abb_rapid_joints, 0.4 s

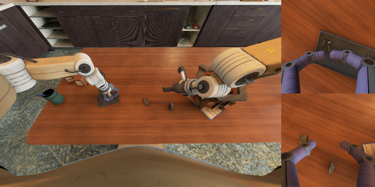R joints 109 33 -116 136 -57 -41 -108, 419 -159 181, 61 24 -75, 38 -92 1, 48, tips 0 -33 146, 0 32 146. L joints 83 27 -100 87 -64 -9 96, 440 185 33, 12 -15 -98, -61 77 -19, 6, tips 0 11 130, 0 -11 131. Torso joints 482. Base. Head 0 55. Camera 95 0 580, 57 0 -82, 0 -100 0
T_ROB_R: MoveAbsJ [108.9,32.7,-115.9,135.5,-57.4,-41.3,-107.6], vmax, fine, tool0;
T_ROB_R: g_MoveTo 48.1;
T_ROB_R: Set_thumb [0.0,-32.7,145.5];
T_ROB_R: Set_index [0.0,32.0,146.4];
T_ROB_L: MoveAbsJ [82.7,27.2,-100.4,86.8,-64.1,-8.5,96.0], vmax, fine, tool0;
T_ROB_L: g_MoveTo 5.7;
T_ROB_L: Set_thumb [0.0,11.3,129.9];
T_ROB_L: Set_index [0.0,-11.0,130.9];
Set_torso [482.3];
Set_base [0.0,0.0,0.0];
Set_head [0.0,55.1];

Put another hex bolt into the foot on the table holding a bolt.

T_ROB_R: MoveAbsJ [108.9,32.7,-115.9,135.5,-57.3,-41.3,-107.7], vmax, fine, tool0;
T_ROB_R: g_MoveTo 48.5;
T_ROB_R: Set_thumb [0.0,-33.1,145.5];
T_ROB_R: Set_index [0.0,32.1,146.4];
T_ROB_L: MoveAbsJ [82.0,26.9,-100.6,86.2,-63.6,-8.9,95.9], vmax, fine, tool0;
T_ROB_L: g_MoveTo 5.6;
T_ROB_L: Set_thumb [0.0,11.6,130.3];
T_ROB_L: Set_index [0.0,-11.2,131.2];
Set_base [0.0,0.1,0.0];
Set_head [0.1,55.1];
